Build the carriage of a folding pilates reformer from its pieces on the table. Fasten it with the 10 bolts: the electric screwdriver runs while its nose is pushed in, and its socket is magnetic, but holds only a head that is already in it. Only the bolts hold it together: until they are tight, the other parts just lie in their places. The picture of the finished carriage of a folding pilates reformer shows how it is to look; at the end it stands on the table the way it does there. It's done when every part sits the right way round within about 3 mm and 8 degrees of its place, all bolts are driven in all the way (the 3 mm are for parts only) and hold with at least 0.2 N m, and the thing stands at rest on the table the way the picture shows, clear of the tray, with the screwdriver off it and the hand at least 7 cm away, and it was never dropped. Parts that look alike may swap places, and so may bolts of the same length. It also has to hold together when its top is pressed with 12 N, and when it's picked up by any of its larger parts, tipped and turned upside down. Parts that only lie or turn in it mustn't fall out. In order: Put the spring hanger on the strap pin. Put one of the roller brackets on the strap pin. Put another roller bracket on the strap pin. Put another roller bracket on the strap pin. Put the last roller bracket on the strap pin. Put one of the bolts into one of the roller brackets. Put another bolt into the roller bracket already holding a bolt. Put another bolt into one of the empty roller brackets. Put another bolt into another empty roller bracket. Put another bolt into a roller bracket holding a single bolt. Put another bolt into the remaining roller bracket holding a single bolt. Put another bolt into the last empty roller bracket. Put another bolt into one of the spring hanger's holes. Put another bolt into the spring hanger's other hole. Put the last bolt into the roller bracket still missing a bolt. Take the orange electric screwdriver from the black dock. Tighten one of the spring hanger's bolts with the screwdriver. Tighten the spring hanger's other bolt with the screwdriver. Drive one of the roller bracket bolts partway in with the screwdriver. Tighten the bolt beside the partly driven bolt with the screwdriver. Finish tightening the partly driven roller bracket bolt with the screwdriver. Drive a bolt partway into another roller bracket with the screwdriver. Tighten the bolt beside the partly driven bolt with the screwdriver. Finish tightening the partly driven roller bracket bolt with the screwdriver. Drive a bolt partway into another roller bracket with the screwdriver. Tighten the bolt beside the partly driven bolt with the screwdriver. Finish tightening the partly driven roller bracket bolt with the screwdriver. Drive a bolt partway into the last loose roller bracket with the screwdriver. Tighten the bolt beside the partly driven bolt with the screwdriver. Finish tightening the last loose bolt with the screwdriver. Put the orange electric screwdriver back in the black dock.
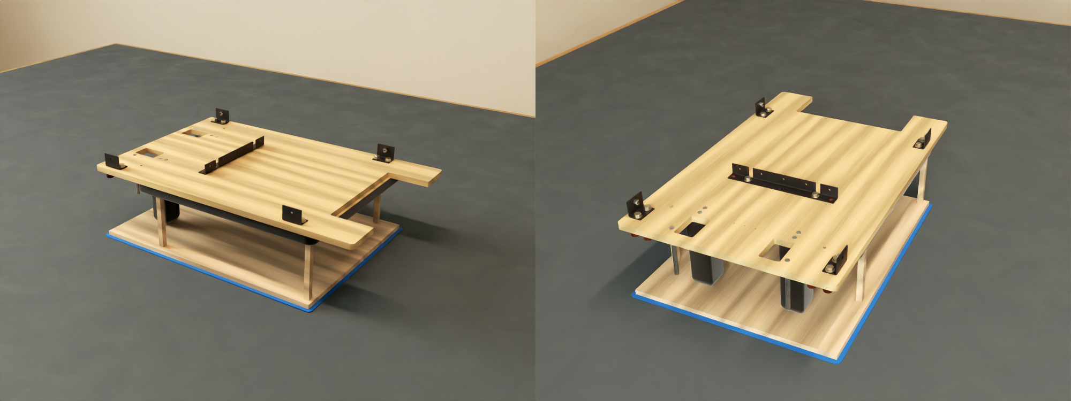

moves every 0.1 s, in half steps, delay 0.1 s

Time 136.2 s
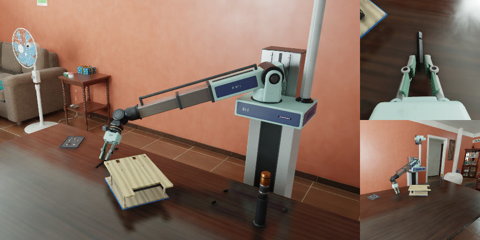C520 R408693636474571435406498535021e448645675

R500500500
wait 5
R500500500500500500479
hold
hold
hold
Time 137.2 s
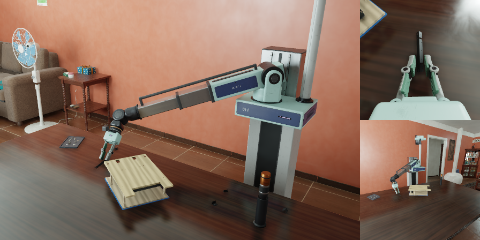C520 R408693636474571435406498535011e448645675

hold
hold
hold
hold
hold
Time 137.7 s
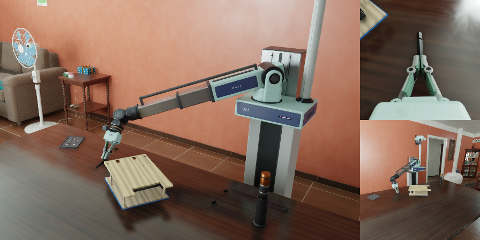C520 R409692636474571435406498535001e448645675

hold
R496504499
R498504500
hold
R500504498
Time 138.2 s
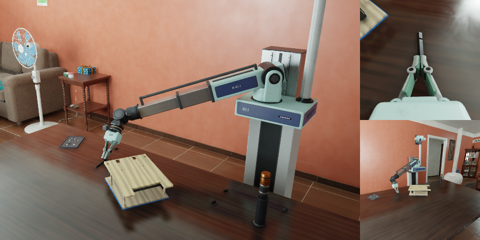C520 R409692636474571435406498535001e448645675

R502504498
R505504497506500511500
R507506495511500527500
R509506494517500538500
R511506494520500545500
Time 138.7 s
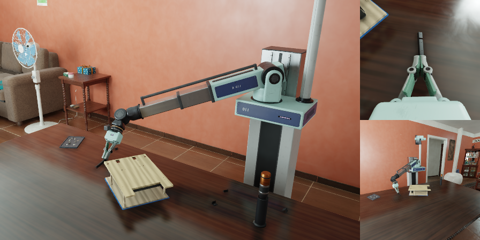C520 R410692636468571437407489535000e453645673

R511506494520500546500
R509506494520500546500
R509506494522500547500
R509506494522500547500
R509506496521500549500
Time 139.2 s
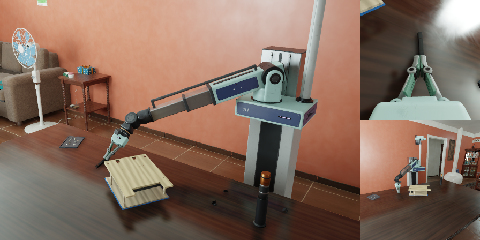C520 R411692635448565445415459532000e465647669

R509504496519500548500
R507502497515500538500
R506500501510500522500
hold
hold
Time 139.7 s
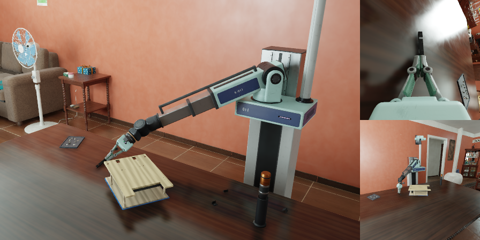C520 R413692634430553452431432526000e476653665

hold
hold
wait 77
R500500500500500500509
hold
hold
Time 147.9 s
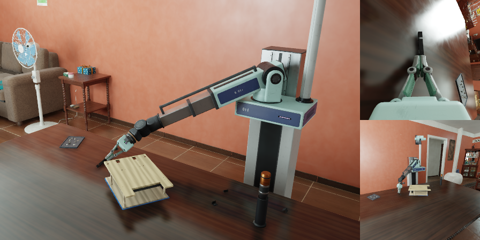C520 R413692634430553452431432525000e476653665

hold
hold
R502500498
R504500499
R509498498
R514494501
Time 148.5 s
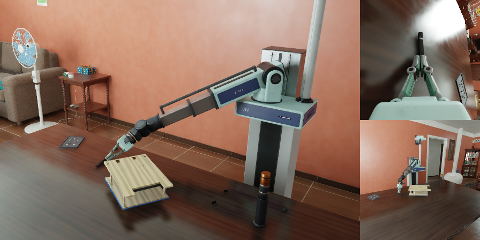C520 R414692634430553452432432525004e477653665

R521486506
R498500500
R490504498
hold
R494504499
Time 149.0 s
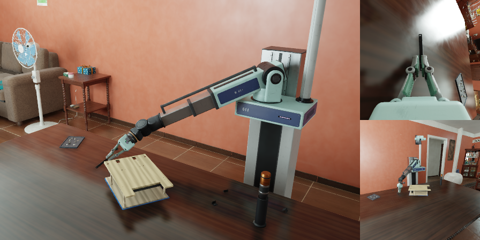C520 R414692634430553452431432525005e477653665

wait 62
R498500500
R498496500
R498490502497500493500
R495484503493498484516
R493482507486498475500
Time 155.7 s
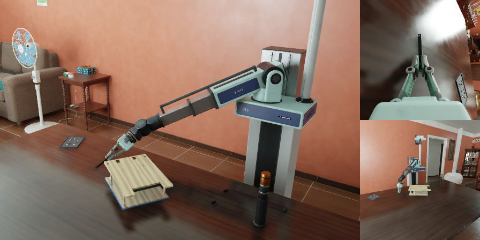C520 R414691634432554451429434526005e476651665

R490482508482498464500
R488484510480498457500
R488486510477498451500
R486488512478498447500
R486490512480498445500
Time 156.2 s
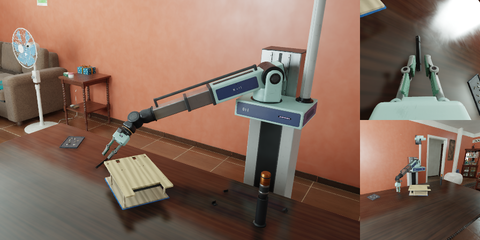C520 R411688636450564442414461532021e464644671

R484490509483498448500
R486494508485500448500
R488496508488500457500
R491496504492500468500
R496498501495500481500
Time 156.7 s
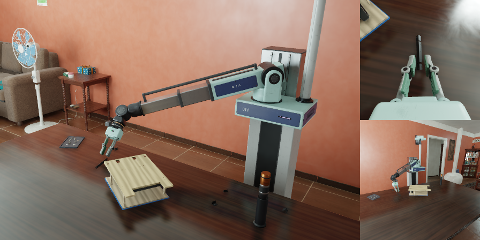C520 R409687638472571435406494534021e449640676

hold
R500500500
hold
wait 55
R500504500
R498506498
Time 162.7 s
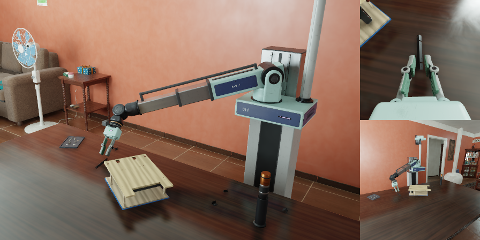C520 R409687638475572435406498534021e448640676

R498510498498500500500
R499512496
R498514498498498498500
R498514498
R498514498498498498500
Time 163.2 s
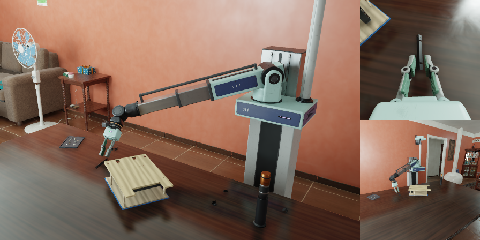C520 R408689637476571434406499534021e447642676

R501514496
R501514496498500498500
R499514496
R498512498
R498510498498500500500
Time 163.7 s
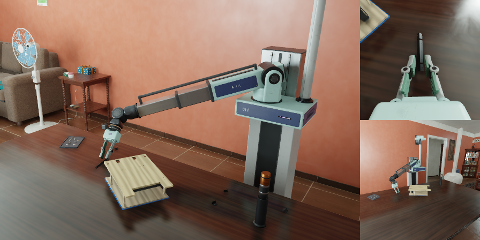C520 R408691636477571433406501533021e446644676

R500508500
R500506500
R500506500
R500506500
R500508500
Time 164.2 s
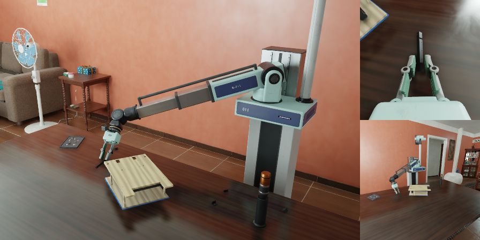C520 R408693636477570433406501533021e446646676

R500500500
hold
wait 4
R500500500500500500479
hold
hold
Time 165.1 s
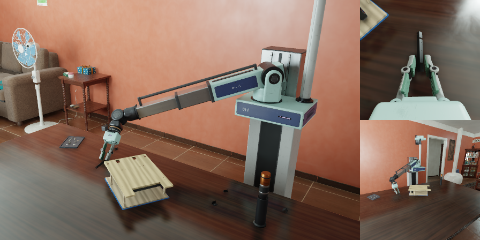C520 R408693636477570433406501533013e446646676

hold
hold
hold
hold
hold
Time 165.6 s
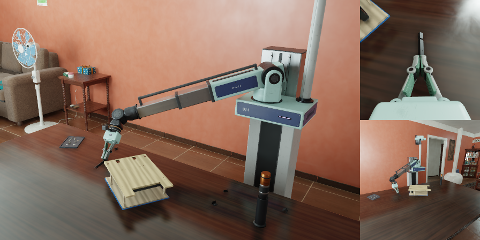C520 R409692636477570432406501533001e446645676

hold
R496506501
R496504499
R498504500
R500504498
R502504498
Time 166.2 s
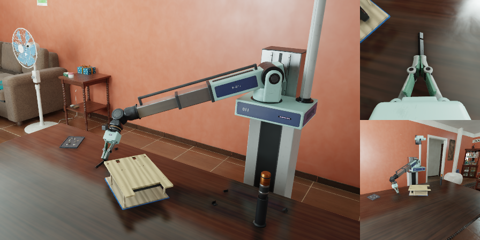C520 R409692636477570432406501533001e446645676

R505504497505500507500
R509506496510500522500
R511506494514500535500
R513506494518500544500
R516506493520500546500
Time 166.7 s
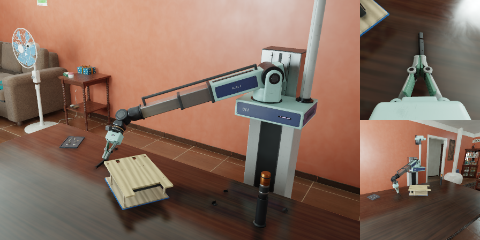C520 R410692636465569437407484534000e454645673

R516506493520500546500
R516506493520498546500
R516506493520498546500
R516506493520500546500
R515506495520500546500
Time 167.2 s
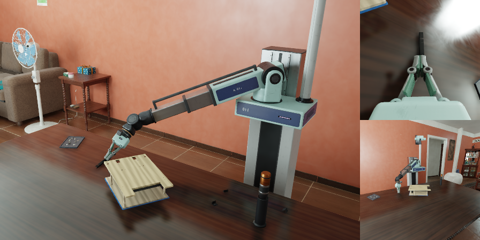C520 R413692634443561445419450529000e469649668

R513502496519500540500
hold
R506500499
R504500501
hold
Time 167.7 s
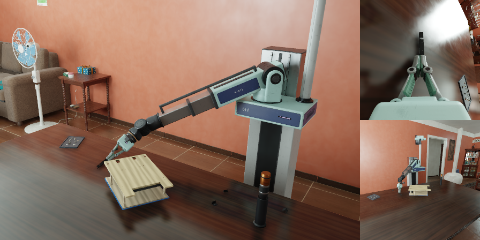C520 R415692634433554449429434525000e476653666

hold
hold
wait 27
R500500498501500504500
R502500498504500513500
R505502497508500520500
